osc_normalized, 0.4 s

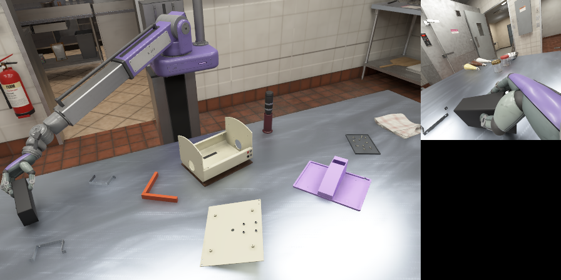R 615 -720 86, 82 16 -55, 25 -97 9, 37, tips 14 23 122, 21 75 123, 4 75 122, -13 75 119, -27 75 107. Base. Camera 1545 -331 711, -80 26 -53, 34 94 -6

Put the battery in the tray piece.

[-0.043, 0.042, 0.030, -0.151, 0.085, 0.133, 0.52, 0.000, 0.000, 0.000, 0.000, 0.000, 0.000, 0.000, 0.000, 0.000, 0.000, 0.000, 0.000, 0.000, 0.000, 0.000, 0.000, 0.000, 0.000]
